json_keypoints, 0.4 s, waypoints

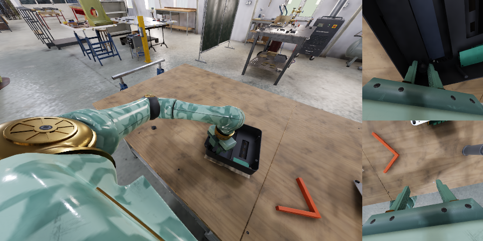R 421 -360 220, -1 1 -100, 0 -100 -1, 67. L 474 141 50, -3 4 -100, -32 -95 -3, 27. Base. Head 43 46. Camera 155 55 543, 51 48 -72, 68 -73 0
{"right": {"points": [421.4, -360.7, 340.0, 420.8, -316.4, 220.3, 420.7, -403.6, 219.8]}, "left": {"points": [477.4, 135.9, 170.1, 466.5, 118.3, 49.5, 481.6, 163.3, 50.9]}, "base": [0.0, 0.0, 0.000], "head": [0.751, 0.797]}

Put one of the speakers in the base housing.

{"right": {"points": [422.3, -360.6, 339.4, 421.7, -316.4, 219.6, 421.6, -403.6, 219.1]}, "left": {"points": [478.8, 137.3, 166.1, 468.2, 120.5, 45.5, 482.8, 163.9, 46.9]}, "base": [-0.1, -0.6, -0.001]}
